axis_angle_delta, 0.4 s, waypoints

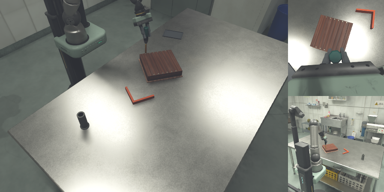R 527 189 196, 48 -12 -87, -25 -97 0, 28. Base. Camera 1251 -703 933, -42 51 -75, 76 64 0

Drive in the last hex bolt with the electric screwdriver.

position: 0.0 0.0 -0.5; rotation: -0.75 0.40 -0.53 0.1; gripper: 0.0
